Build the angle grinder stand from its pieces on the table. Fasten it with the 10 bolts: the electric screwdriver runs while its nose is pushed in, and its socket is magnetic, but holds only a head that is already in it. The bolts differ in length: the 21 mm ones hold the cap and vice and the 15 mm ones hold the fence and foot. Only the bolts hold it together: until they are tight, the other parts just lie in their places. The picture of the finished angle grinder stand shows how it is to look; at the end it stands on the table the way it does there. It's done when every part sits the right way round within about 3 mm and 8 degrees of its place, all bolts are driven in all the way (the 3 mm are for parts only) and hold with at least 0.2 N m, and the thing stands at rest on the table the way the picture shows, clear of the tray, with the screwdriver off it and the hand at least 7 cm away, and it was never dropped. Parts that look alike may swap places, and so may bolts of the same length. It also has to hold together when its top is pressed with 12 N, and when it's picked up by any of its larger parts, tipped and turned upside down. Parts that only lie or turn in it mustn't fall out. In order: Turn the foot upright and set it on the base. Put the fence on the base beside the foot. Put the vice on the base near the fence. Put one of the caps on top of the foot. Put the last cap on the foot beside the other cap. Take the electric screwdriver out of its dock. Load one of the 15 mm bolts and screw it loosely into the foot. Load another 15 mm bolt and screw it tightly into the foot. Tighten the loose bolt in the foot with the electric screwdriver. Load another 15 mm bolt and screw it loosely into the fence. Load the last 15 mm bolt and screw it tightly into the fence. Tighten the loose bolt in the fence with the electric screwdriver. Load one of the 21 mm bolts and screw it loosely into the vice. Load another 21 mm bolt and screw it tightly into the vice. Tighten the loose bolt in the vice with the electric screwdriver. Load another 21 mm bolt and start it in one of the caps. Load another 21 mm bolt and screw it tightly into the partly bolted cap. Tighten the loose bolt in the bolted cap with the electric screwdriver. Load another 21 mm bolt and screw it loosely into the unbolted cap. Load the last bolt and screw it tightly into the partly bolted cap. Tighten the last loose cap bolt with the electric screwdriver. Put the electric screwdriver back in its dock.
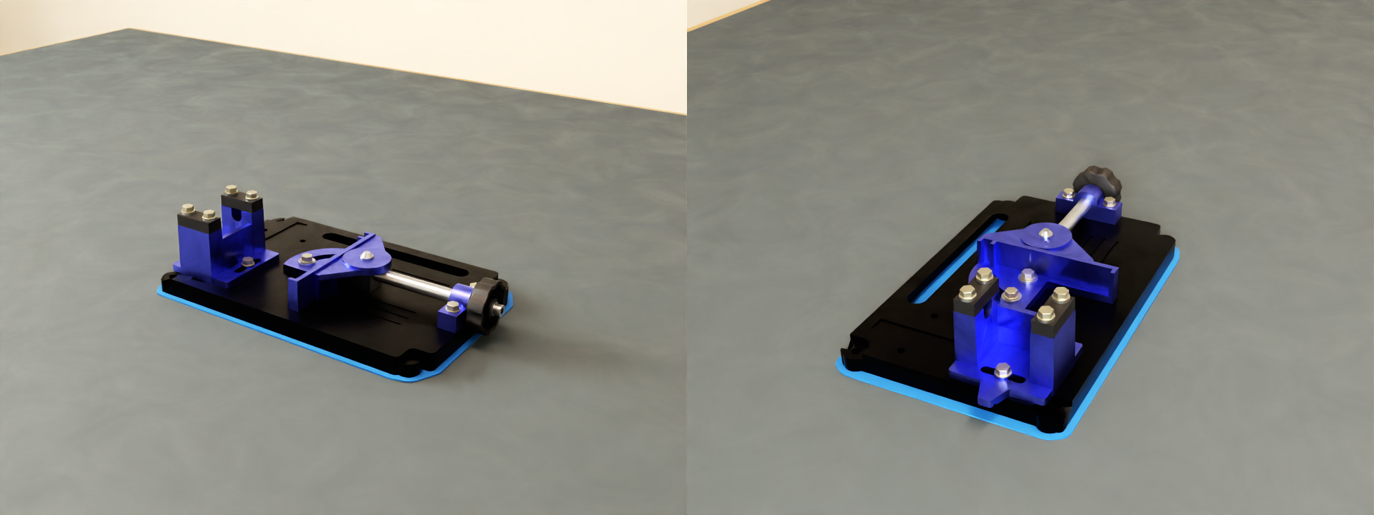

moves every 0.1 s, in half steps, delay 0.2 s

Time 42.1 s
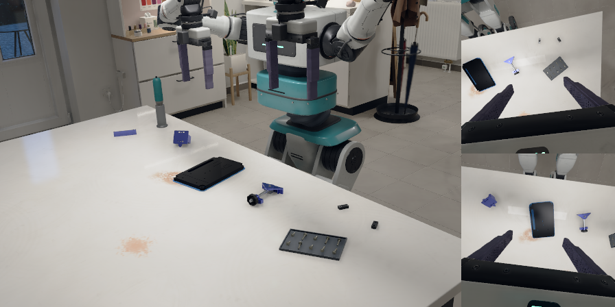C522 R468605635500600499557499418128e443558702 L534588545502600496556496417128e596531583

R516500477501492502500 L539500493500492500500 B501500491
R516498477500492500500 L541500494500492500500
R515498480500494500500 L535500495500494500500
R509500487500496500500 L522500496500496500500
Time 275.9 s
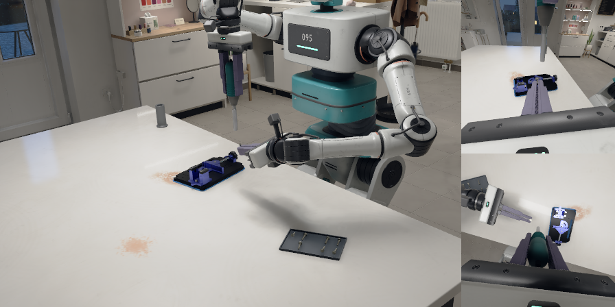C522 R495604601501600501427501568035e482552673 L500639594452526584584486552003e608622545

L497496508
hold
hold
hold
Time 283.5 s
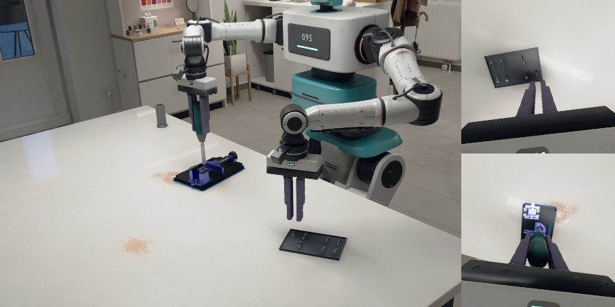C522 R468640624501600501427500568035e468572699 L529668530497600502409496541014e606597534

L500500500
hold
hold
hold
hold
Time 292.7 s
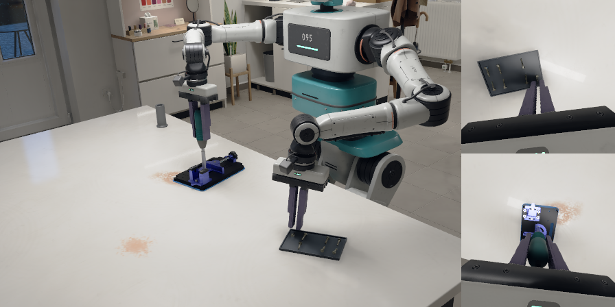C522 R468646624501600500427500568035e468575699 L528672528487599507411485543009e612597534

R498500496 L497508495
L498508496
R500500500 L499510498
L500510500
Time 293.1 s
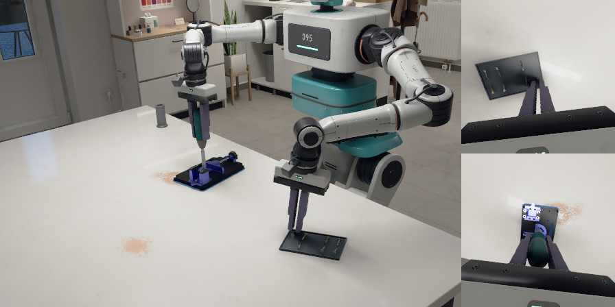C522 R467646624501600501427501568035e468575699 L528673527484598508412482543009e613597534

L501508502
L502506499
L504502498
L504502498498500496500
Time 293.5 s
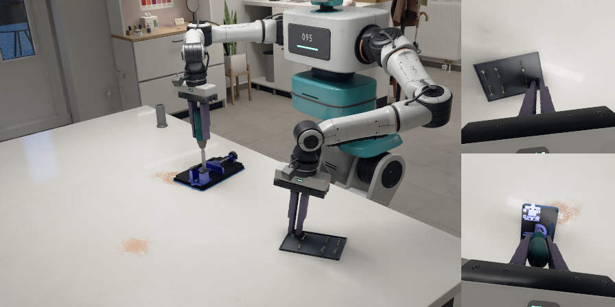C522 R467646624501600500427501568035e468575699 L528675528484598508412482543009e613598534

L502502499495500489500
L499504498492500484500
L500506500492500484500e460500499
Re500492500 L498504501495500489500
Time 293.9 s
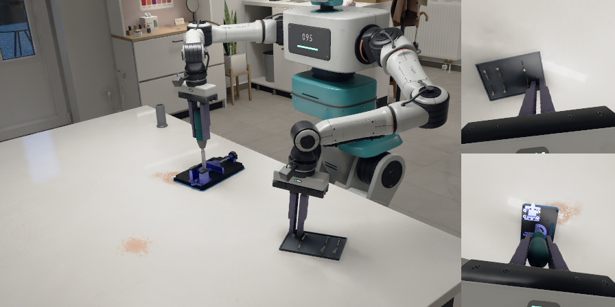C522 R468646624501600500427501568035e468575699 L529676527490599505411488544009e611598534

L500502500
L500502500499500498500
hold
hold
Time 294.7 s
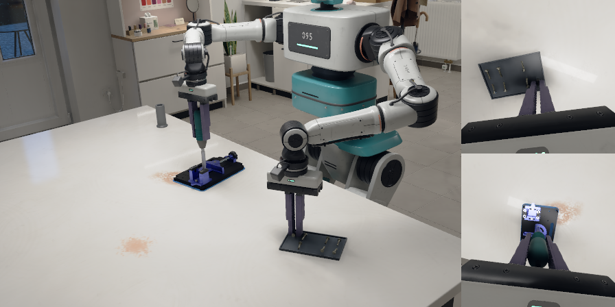C522 R468646624501600500427501568035e468574699 L528676527497600502410496544009e605598534

L502498499
R500502500 L502484499
R500504500 L497470503501502502500
R500508500 L491462518508514507500
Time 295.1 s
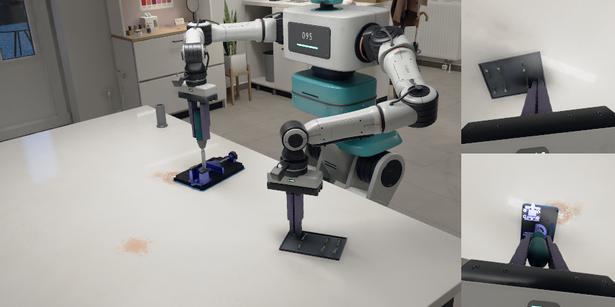C522 R467646624501600500427501568035e468574699 L529676527497600502410496544003e605598534

R500512500 L482462533517528512500
L472466550522544519500
R498510501 L467470566525554526500
R498510501 L466474571527558529500
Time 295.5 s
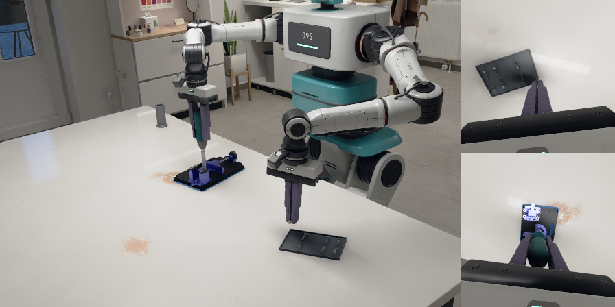C522 R468646624501600501427500568035e468574699 L526668533491599511418486556003e607595534

R498510501 L464474570525558535500
L462474570523556540500
R498510501 L464472570520554544500
L466472569518552544500
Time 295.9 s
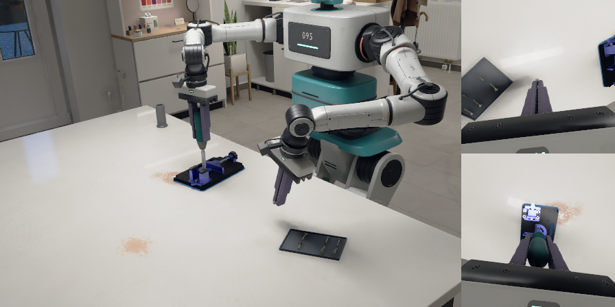C522 R468647624501600501427500568035e468574699 L518661549478591535456458580003e609596534

R498506501 L466470569516550548500
R498492501 L464470570514548553500
R498474501 L466470569513546556500
R500454500 L467470568512542559500
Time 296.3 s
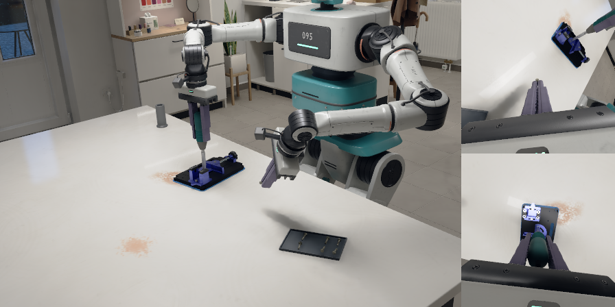C522 R468646624501600500427501568035e468575699 L512654565467575557506442581003e611600535

R503430497 L467468568508538560500
R515424489 L468468565507534563500
R526426479 L468466565506530566500
R541432465 L469468563505526564500
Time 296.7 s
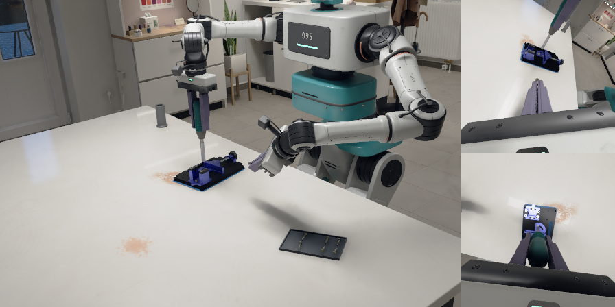C522 R468636623500600500427500568035e468570699 L506646580459554574555450567003e611607538

R552436456 L472470559504520562500
R558438453 L476474548503514554500
R559438451 L481478540500510544500
R557440452 L487484530500508533500
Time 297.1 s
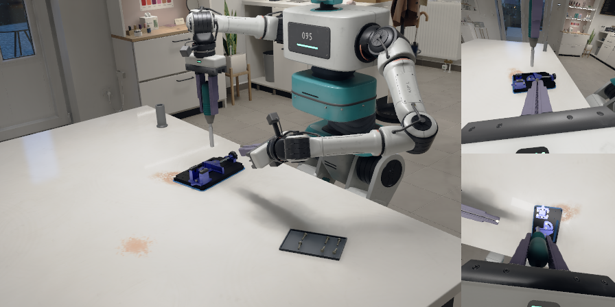C522 R477621616500600501427500568035e471563691 L501640593453529583583481553003e609618543

R553444453 L492490521502504523500
R546454461 L496494511501502513500
R539462469
R528472478
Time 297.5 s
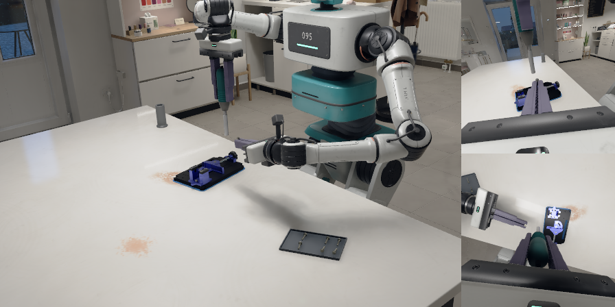C522 R489609605501600501427500568035e477556679 L499637599452518586587500549003e607625548

R517480485
R507488492
hold
hold
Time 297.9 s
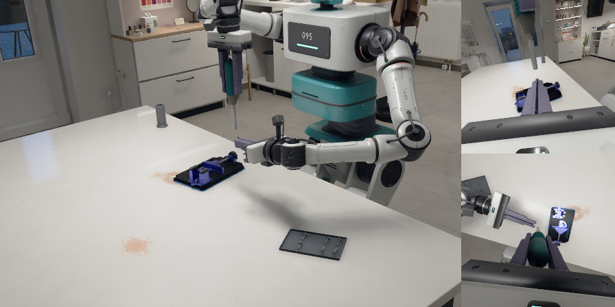C522 R495603601501600501427500568035e482552673 L499637599452518586587500549003e607625549

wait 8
R505504496
R509512487
R509518485
R505520491
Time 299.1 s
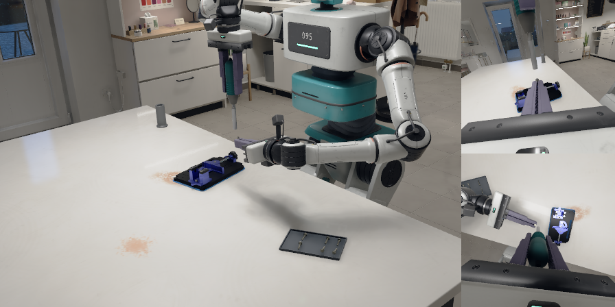C522 R495604600501600500427500568035e482552672 L499637599452518586587500549003e607625549

R503516497
R502510499
R502506499
R500504500
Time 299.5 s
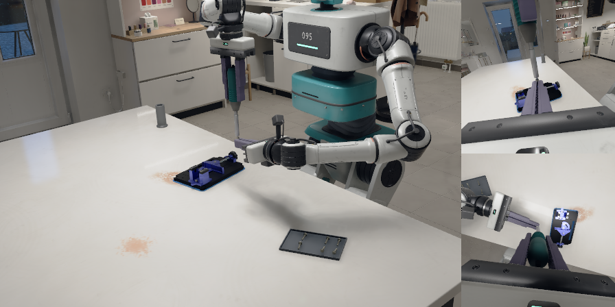C522 R496608598501600501427500568035e483554670 L499637599452518586587500549003e607625549

L500498500
R500502500
hold
hold
hold
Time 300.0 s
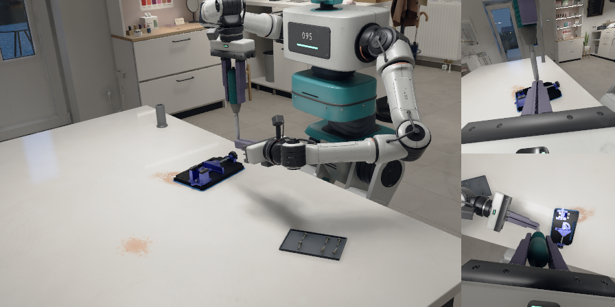C522 R496609598501600501427500568035e482555670 L499637599452518586587500549003e607625549

hold
R503500501
hold
R502502499
R502504499
R500508500
R500510500
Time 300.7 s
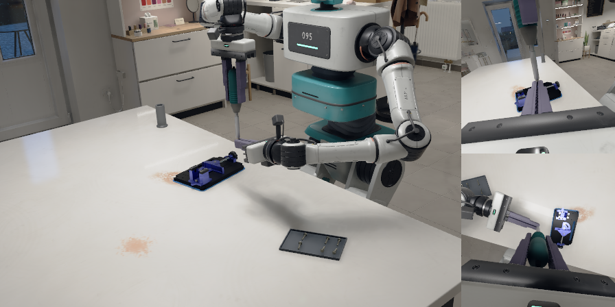C522 R497609598500600501427500568035e482554670 L499637599452518586587500549003e607625549

R498512501
R500514500
hold
R501504502
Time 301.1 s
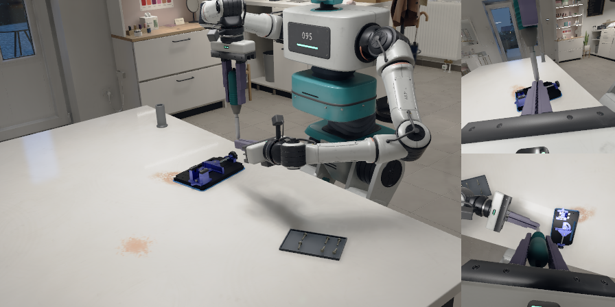C522 R497610598500600500427500568035e482555670 L499637599452518586587500549003e606625549

R501498502
R500494500
hold
hold
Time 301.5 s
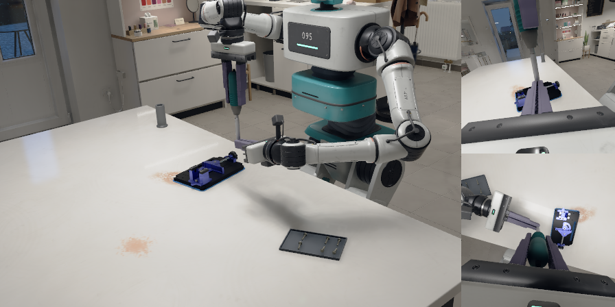C522 R497611598500600500427500568035e482555671 L499637599452519586587500549003e607625549

hold
hold
L500500500500500500514
L500500500500500500511
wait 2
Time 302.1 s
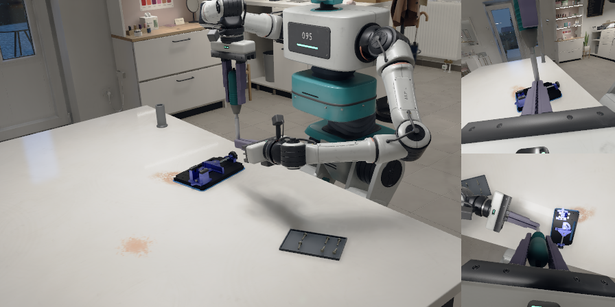C522 R497610598500600501427500568035e482555670 L499637599452518586587500549003e607625549

R500492500
R500480500
R497470503 L503502497
R484482518 L510500484
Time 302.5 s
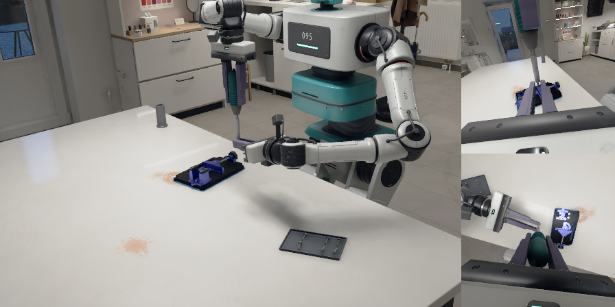C522 R497610598501600501427500568035e482555670 L498637599452518586587501549014e607625549

R470502536 L519500469498500501500
R459526550 L527506454489502501500
R452542558 L532514441477504502500
R449550561 L535524424458508504500
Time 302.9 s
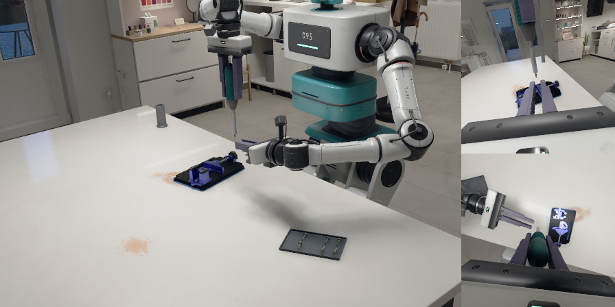C522 R493608602500600500427500568035e480554674 L501637596452518586587501549014e608624548

R449550561501498497500 L539534414443512504503
R449548561 L540540406435518503500
R451550560 L540540405434522500500
R454554554 L541538402433526498500
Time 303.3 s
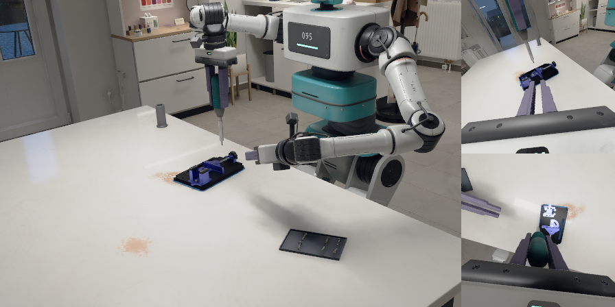C522 R482618615501600500426501568035e472561689 L509642580456542579589517541014e613616542

R464556545 L542536401437528496494
R479554527 L542536401440532495500
R492550510 L544534400441536492493
R498540501 L545534398441536487500
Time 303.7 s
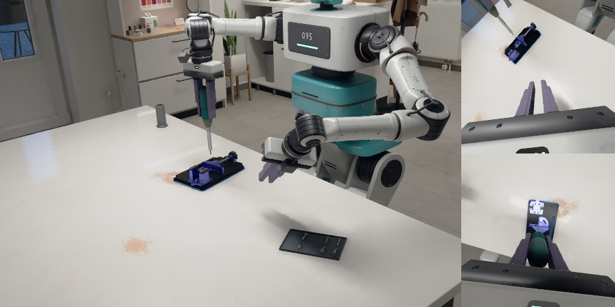C522 R473630627501600500426501567035e468568702 L518651559469576557595530512017e612607538

R500528500 L544532396442538485500
R500512500 L543530398448540482500
R501502502 L540530406453536480500
L531532428464528484500
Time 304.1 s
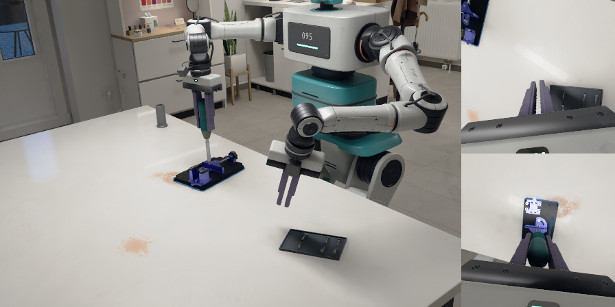C522 R471640628501600500426501567035e467572703 L528659536488596525594519473009e609601535

L520536453474520488500
L510536478488510492500
L502530495
L500518500
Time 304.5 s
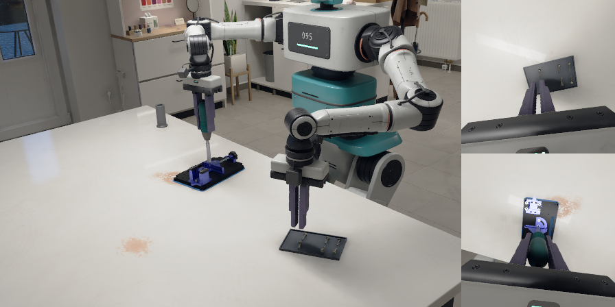C522 R472640628501600500426501567035e467573703 L535666520502600499587497450009e606600535

hold
hold
hold
hold
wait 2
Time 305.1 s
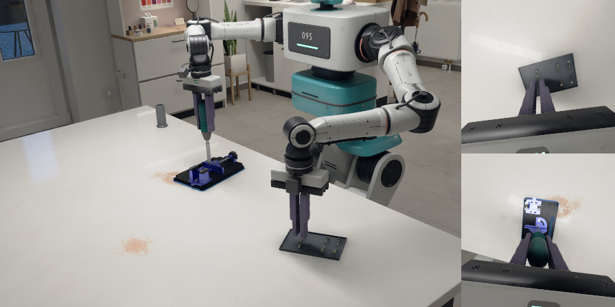C522 R471640628501600500426501567035e467573703 L535670519503600497586496450009e606601536

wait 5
R500500500
R499504498e500494500
R499506498501502502500
R499506498
R500506500
R500506500
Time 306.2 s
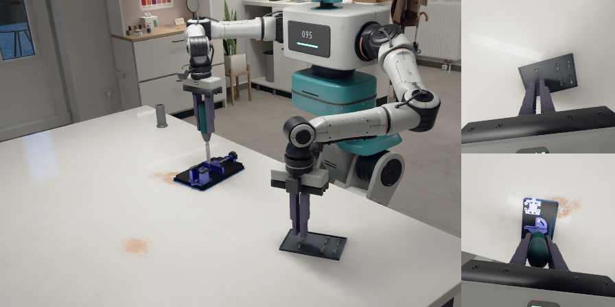C522 R471642628501600501427500568035e467572703 L535670519503600497586496450009e606601536

R500504500
R500504500
R500504500
R500508500
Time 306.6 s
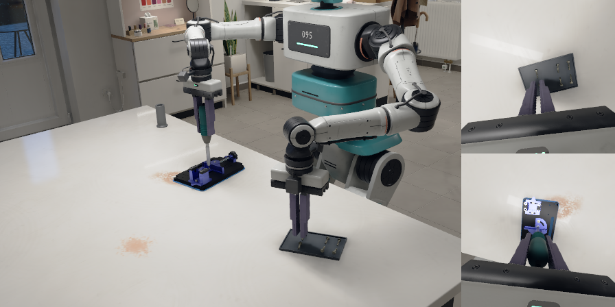C522 R471643628501600501427500568035e467573703 L535670519503600497586496450009e606601536

R500510500 L500500500
R500498500
hold
hold
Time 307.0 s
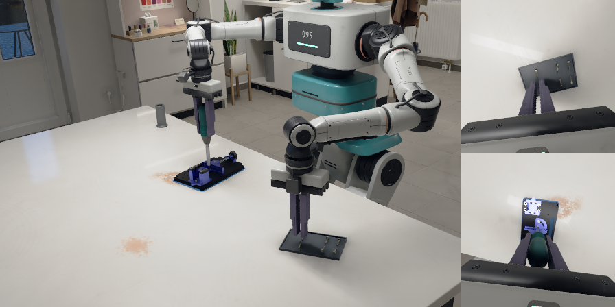C522 R471644628501600501427500568035e467573703 L535670519503600497586496450009e606601536

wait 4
R501500502
R503502503
hold
R503498501
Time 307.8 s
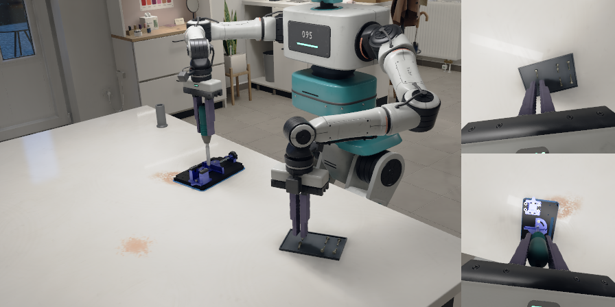C522 R471643628501600501427500568035e467573703 L535670519503600497586496450009e606601536

hold
R500498500
R498500501
R497502499
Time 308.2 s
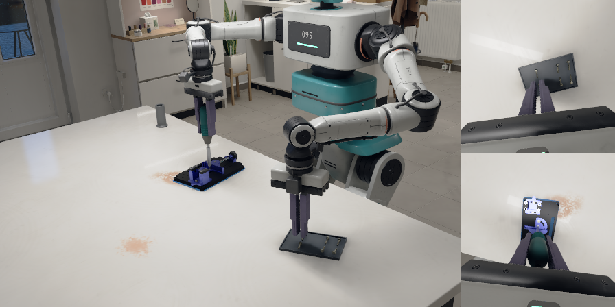C522 R472644628500600501427500568035e467573703 L535670519503600497586496450009e606601536

R499502498
hold
R500502500
R500506500
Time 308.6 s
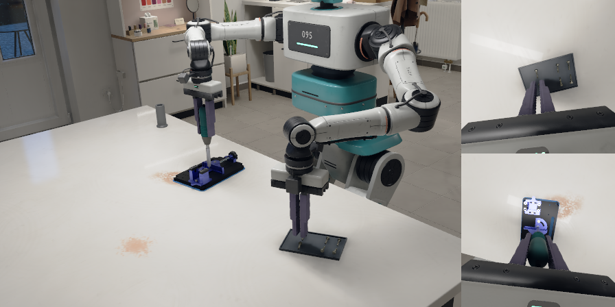C522 R471644628501600501427500568035e467573703 L535670519503600497586496450009e606601536

R500506500
R500506500
R500506500
R500498500
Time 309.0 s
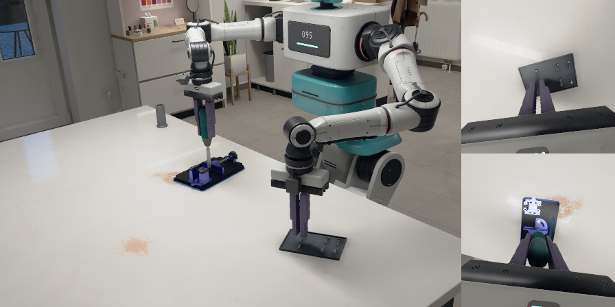C522 R471646628501600501427500568035e467574703 L535670519503600497586496450009e606601536

hold
hold
R500498500
hold
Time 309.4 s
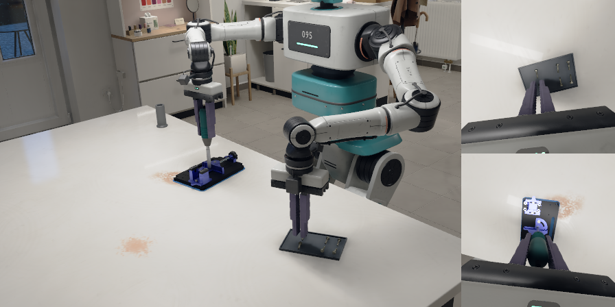C522 R471646628501600501427500568035e467574703 L535670519503600497586496450009e606601536

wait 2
R499498498
R498500496
R498500496498500501500
R501500497
R504500498
R503500501
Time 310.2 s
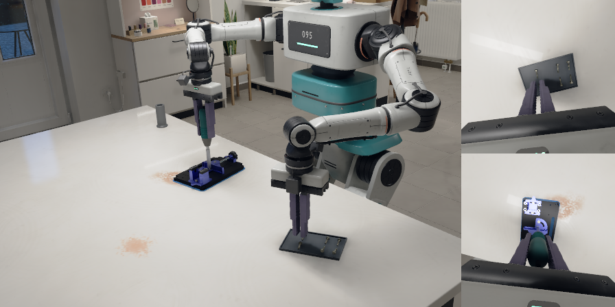C522 R471646628501600501427500568035e467574702 L535670519503600497586496450009e606601536

R501500502
R499500503
R496500502
R496500500
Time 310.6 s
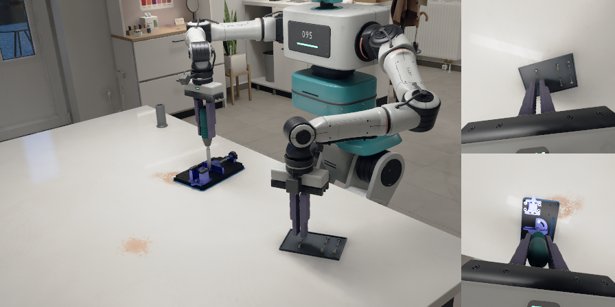C522 R472646628500600501427500568035e467574703 L535670519503600497586496450009e606601536

R497500497
R498500496
R499502498
R500506500
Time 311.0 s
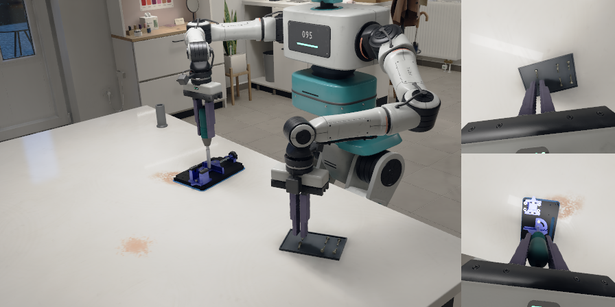C522 R471646628501600501427501568035e467574703 L535670519503600497586496450009e606601536

R500508500
R500510500
R500512500
hold
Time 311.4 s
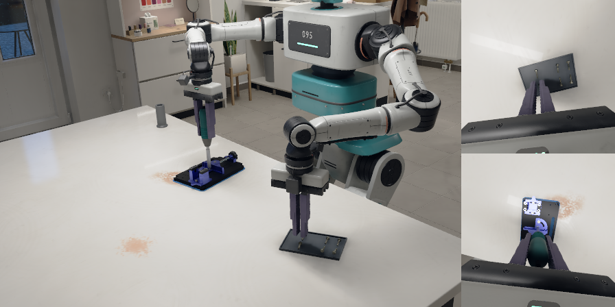C522 R471646628501600501427500568035e467574703 L536670519503600497586496450009e606601536

hold
R499508498
hold
hold
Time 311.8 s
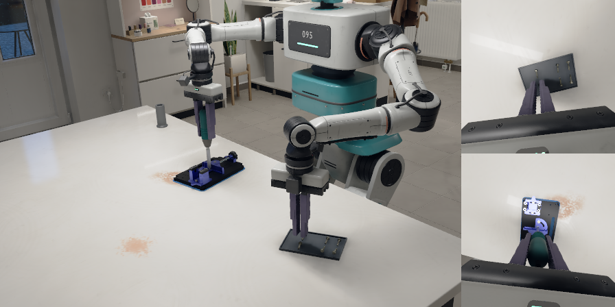C522 R471646628501600501427500568035e467575703 L536670519503600497586496450009e606601536

hold
R500508500
R500510500
hold
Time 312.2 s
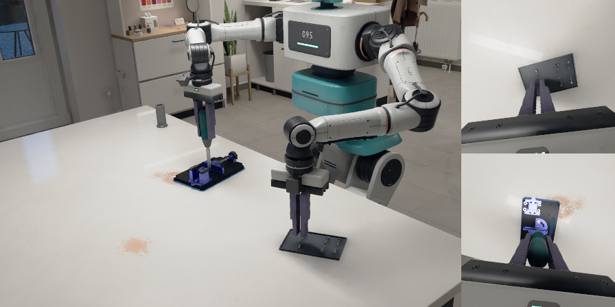C522 R471647628501600501427500568035e467575703 L536670519503600497586496450009e606601536

hold
R499510498
hold
hold
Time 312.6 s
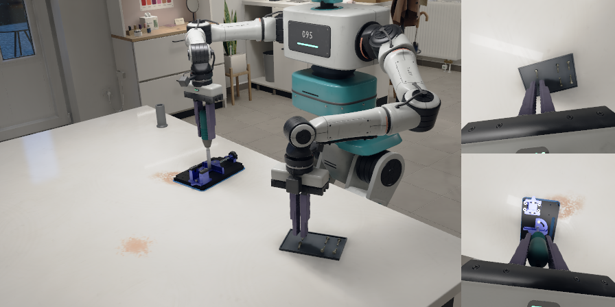C522 R471647628501600501427500568035e467575703 L536670519503600497586496450009e606601536

R500510500
hold
R500510500
hold
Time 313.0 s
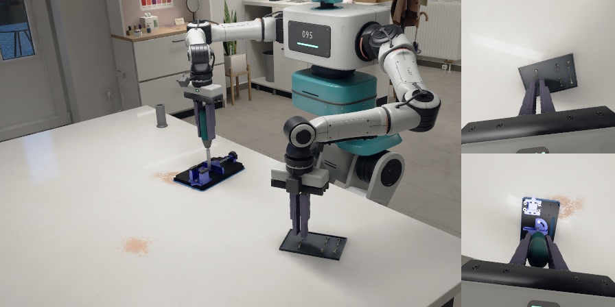C522 R471647628501600501427500568035e467575703 L536670519503600497586496450009e606601536

R499510498
hold
R500510500
R500510500
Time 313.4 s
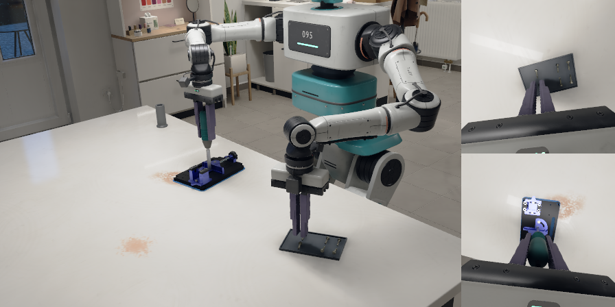C522 R471647628501600501427500568035e467575703 L536670519503600497586496450009e606601536

hold
R499510498
hold
R500510500
